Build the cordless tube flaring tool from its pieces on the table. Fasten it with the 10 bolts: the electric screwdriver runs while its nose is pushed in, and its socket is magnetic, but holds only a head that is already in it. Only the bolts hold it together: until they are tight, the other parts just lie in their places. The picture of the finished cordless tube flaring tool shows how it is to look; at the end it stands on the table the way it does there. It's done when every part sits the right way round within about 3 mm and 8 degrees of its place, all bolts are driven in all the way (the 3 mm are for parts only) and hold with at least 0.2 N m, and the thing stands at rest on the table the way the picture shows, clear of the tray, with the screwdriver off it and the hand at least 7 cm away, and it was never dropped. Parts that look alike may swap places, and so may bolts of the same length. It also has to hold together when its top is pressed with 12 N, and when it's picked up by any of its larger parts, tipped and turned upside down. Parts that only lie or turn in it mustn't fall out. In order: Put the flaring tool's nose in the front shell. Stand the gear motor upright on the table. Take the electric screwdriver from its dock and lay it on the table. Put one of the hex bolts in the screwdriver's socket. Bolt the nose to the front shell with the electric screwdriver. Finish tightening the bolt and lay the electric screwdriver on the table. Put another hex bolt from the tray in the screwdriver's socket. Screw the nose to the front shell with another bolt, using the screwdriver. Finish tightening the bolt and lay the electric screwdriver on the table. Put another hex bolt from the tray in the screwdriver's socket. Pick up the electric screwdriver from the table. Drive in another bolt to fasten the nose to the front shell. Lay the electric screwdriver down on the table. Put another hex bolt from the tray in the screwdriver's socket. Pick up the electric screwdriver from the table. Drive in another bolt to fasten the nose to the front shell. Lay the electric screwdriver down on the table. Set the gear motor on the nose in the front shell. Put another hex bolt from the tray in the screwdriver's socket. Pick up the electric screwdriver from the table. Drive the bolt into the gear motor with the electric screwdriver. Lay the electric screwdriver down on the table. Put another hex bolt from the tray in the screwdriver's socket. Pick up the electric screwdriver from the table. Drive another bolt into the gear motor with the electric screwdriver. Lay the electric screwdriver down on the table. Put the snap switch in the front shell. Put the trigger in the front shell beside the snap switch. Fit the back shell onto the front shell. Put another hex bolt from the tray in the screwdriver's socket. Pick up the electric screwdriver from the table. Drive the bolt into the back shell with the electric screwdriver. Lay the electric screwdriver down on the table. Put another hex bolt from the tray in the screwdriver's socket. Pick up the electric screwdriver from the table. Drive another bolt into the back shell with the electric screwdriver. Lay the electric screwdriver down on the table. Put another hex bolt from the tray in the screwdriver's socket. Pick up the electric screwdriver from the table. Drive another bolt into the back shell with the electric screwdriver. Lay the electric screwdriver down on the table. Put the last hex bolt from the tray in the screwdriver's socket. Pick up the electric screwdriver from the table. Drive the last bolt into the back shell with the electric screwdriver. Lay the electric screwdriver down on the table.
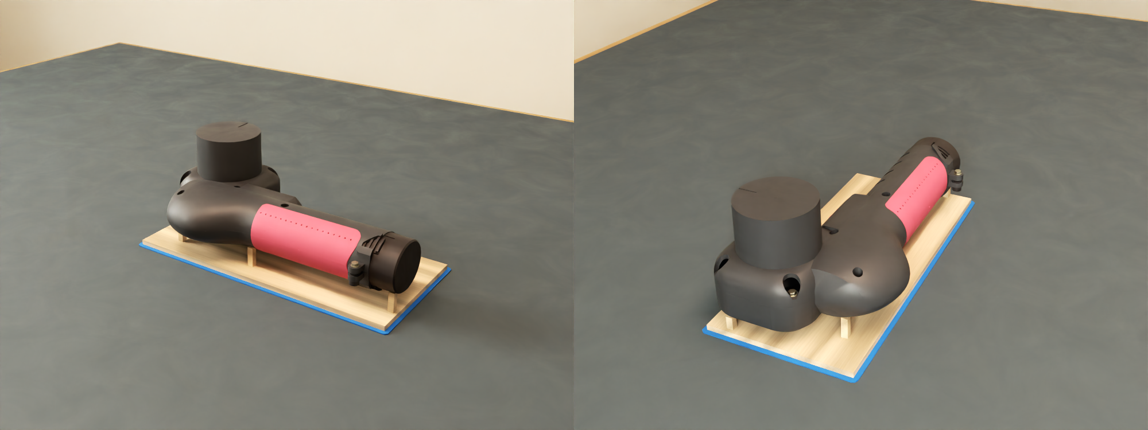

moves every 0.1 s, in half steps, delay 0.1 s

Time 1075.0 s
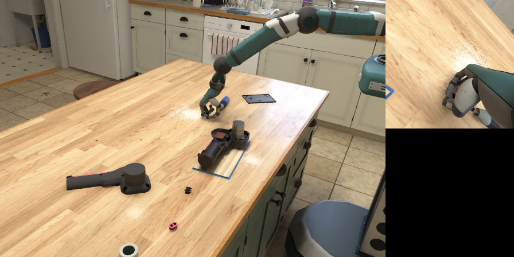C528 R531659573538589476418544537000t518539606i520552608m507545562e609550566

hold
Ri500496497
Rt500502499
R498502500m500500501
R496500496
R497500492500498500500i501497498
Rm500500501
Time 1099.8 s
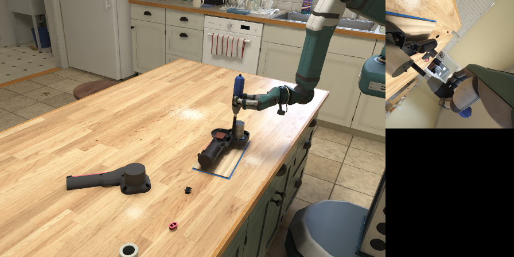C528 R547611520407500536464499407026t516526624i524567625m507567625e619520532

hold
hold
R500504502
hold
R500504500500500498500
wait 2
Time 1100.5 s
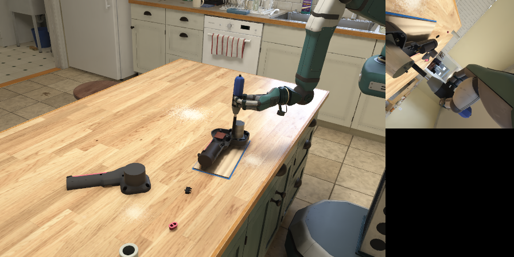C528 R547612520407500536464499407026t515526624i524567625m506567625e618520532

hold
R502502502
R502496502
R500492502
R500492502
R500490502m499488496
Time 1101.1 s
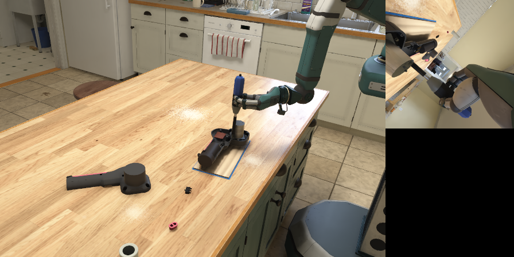C528 R547611520407501536464499407026t516526624i524567625m507567625e619519532

hold
hold
hold
hold
hold
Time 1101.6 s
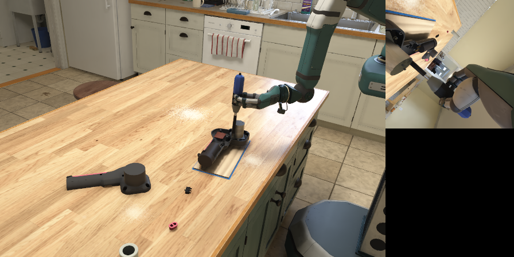C528 R547610520407501536464499407026t516526624i524567625m506567625e619518532

hold
hold
hold
hold
hold
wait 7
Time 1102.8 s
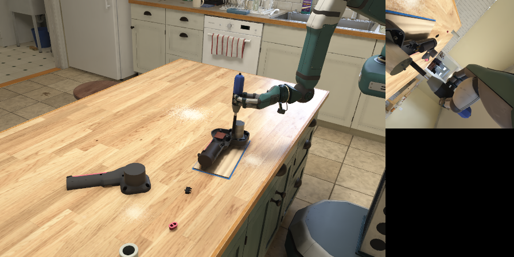C528 R547610520407501536464499407026t516526624i524567625m506567625e619518532

hold
R500500498504500498500
R501500494508498497500t501530489
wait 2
R502498500502500500500
hold
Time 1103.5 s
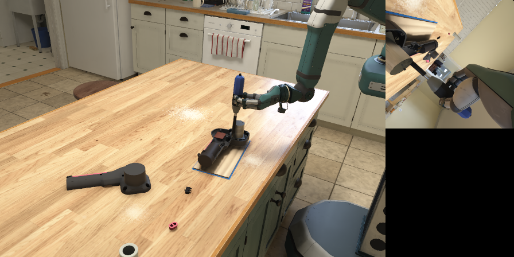C528 R546610519407501536464503407026t516526624i524567625m506567625e620518532

hold
hold
R500500502
hold
hold
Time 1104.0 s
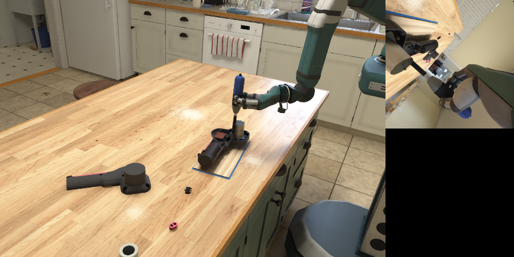C528 R547610519407500536464504407026t516526624i524567625m506567625e620518531

hold
Rt500529489
hold
hold
Ri498482494
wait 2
R502498500
R504498500
hold
R504502500
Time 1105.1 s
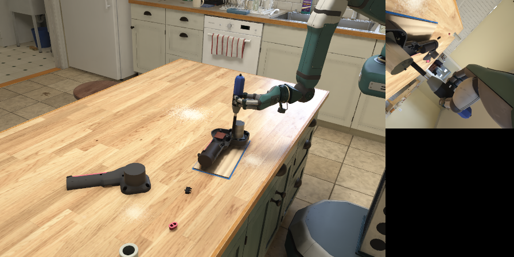C528 R547610519407500535465504407026t516526624i524567626m506567625e620518531

R502506502
R502506502
R500504502m500488496
R502504500
hold
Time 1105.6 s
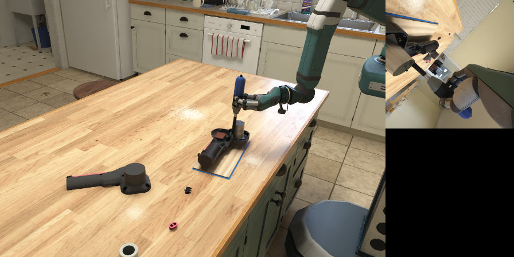C528 R547611519407500536464503407026t516526624i524567626m506567625e619519531

hold
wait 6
R500498502
R500494502
R502492502
R502490502
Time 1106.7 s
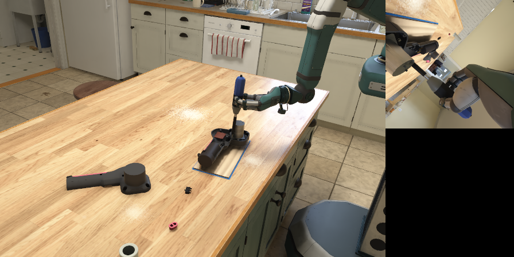C528 R547611519407500536465503407026t516526624i524567626m507567625e620518531

Rt499529490
R500496500
hold
hold
hold
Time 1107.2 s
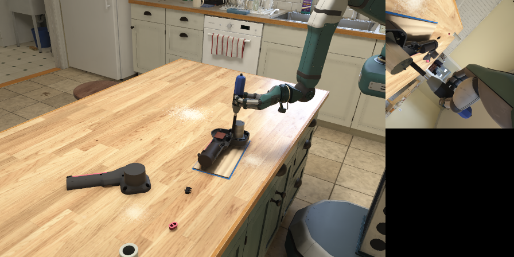C528 R547610519407500535465503407026t516526624i524567626m507567625e620518532

hold
hold
hold
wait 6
R500498502500500496500
R498498502501500492500
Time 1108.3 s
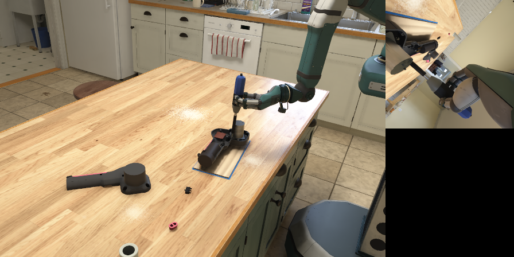C528 R547610519407500535465504407026t516526624i524567626m507567625e620518531

R498498502501500492500
hold
hold
hold
hold
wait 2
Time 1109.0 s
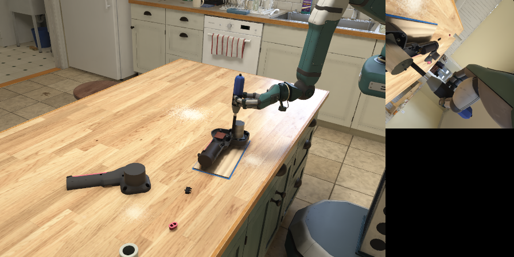C528 R546610519407504536464505407026t516526624i524567626m507567625e621516532

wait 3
Rm500489496
hold
hold
Rm499489496
Rt498529489
R504498500
R506498501
R506500501
R502504502
R502506502
R502506502
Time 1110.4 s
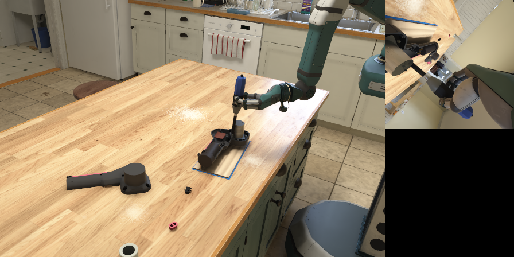C528 R547611519407504536465505407026t516526624i524567626m507567625e620516532

hold
hold
hold
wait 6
R502500502
R502494502
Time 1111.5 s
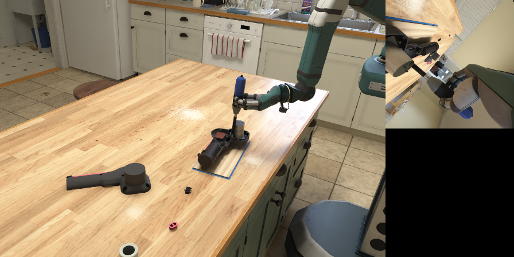C528 R547611519407504536465504407026t516526624i524567626m507567625e620517532

R500490502
R500488502
hold
hold
hold
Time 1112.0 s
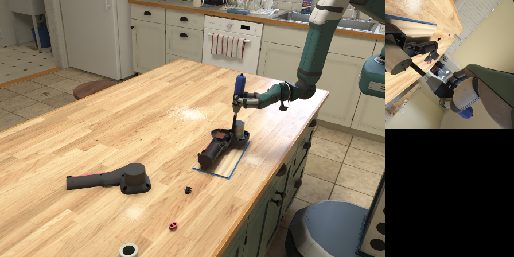C528 R547610519407504536465505407026t516526624i524567626m507567625e621515532

hold
hold
R502498500
hold
hold
hold
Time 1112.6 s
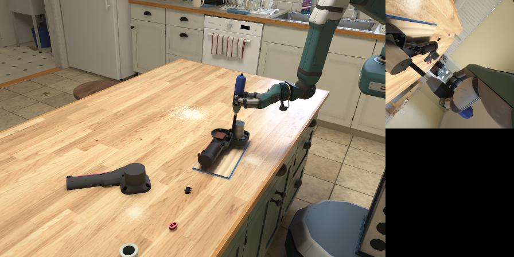C528 R547610519407504535465505407026t516526624i524567626m507567625e621515532

hold
hold
hold
hold
hold
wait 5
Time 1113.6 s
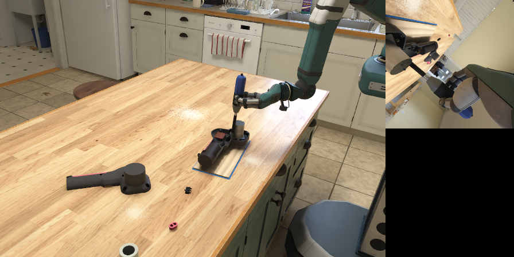C528 R547610519407504535465505407026t516526624i524567626m507567625e621515532

hold
R498498502501500494500
R496498504499502490500
R496496504
R498496502500500496500
R500498500
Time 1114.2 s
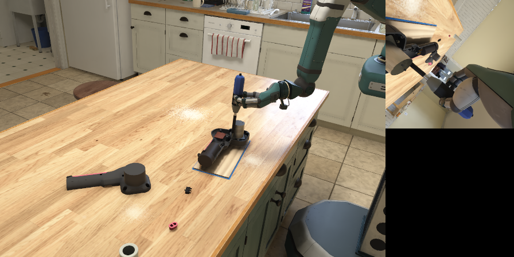C528 R546610520407508536464505407026t516526624i524567626m507567625e622513532

hold
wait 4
R502498502
hold
hold
hold
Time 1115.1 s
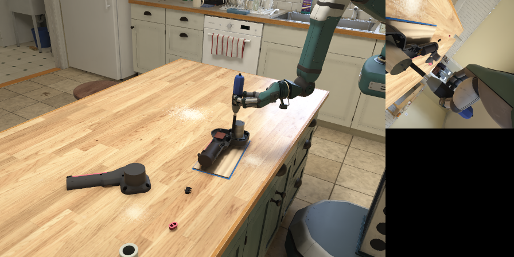C528 R546610519407509536464506407026t516526624i524567626m507567625e622513532

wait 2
R504500500
R506502501
R506504501
R502506500
R500506502
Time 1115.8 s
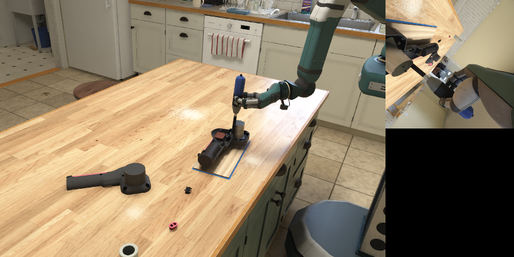C528 R547611519407509536465506407026t516526624i524567626m507567625e622514532

R500506502
hold
hold
hold
hold
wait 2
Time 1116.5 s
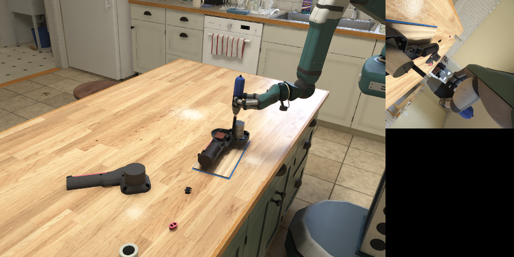C528 R547611519407508536465505407026t516526624i524567626m507567625e621515532

hold
hold
R502496502
R502492502
R502490502
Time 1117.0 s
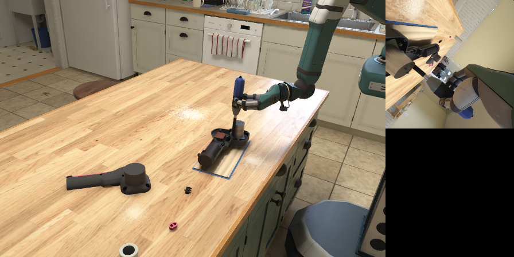C528 R547612519407509536465506407026t516526624i524567626m507567625e621515532

R502490502
R502492500i497481493
R502494500
hold
hold
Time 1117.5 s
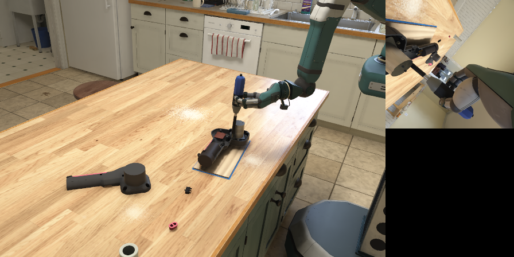C528 R547610519407509536465506407026t516526624i523567626m507567625e622513532

hold
hold
hold
hold
hold
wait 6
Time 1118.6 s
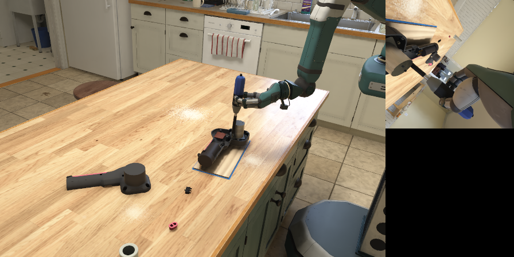C528 R547610519407509536465506407026t516526624i523567626m507567625e622513532

hold
R502498502
R504498502
R504502502
R504504500
R504506500
R502506502
R502506502t498529490
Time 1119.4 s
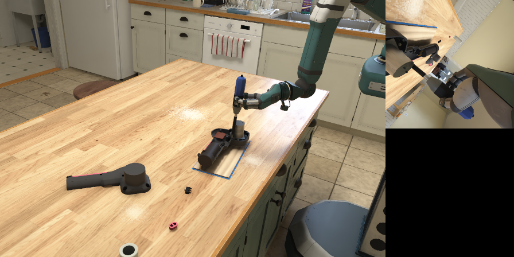C528 R547611519407508536465506407026t516526624i523567626m507567625e622514532

hold
hold
hold
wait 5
R502502502
R502496502i499482494
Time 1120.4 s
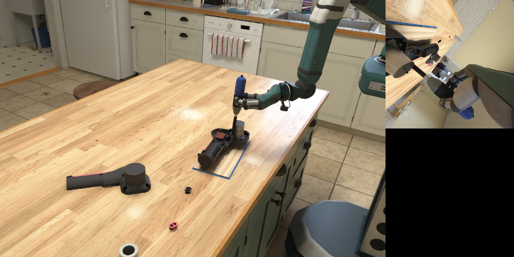C528 R547611519407508536465505407026t515526624i523567625m507567625e621515532

R500492504
R500492502
R502492502
hold
R502496502
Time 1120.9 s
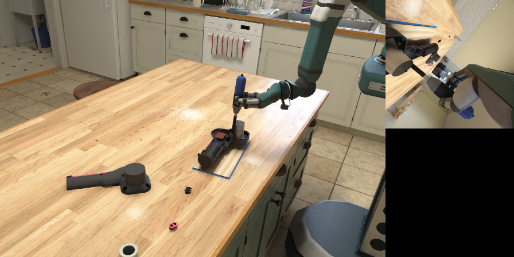C528 R548610519407509536465506407026t516526624i524567625m507567625e622513532

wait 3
Rm499490497
hold
hold
Rt498529489
hold
